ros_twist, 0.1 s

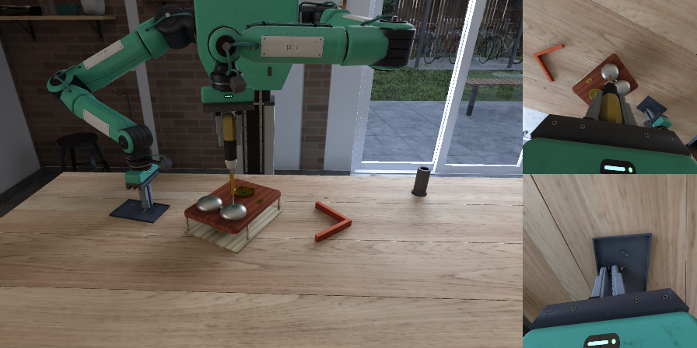R 412 -297 18, 0 0 -100, 99 -14 0, 9. L 552 -13 275, -1 0 -100, 21 -98 0, 28. Base. Camera 1284 92 537, -90 -4 -43, -4 100 -1

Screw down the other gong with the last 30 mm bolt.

right_twist: {linear: {x: 0.001, y: -0.002, z: -0.012}, angular: {x: 0.00, y: 0.00, z: 0.00}}
right_gripper: {position: 0.010}
left_twist: {linear: {x: 0.000, y: 0.000, z: 0.000}, angular: {x: 0.00, y: 0.00, z: 0.00}}
left_gripper: {position: 0.000}
cmd_vel: {linear: {x: 0.000, y: 0.000}, angular: {z: 0.00}}
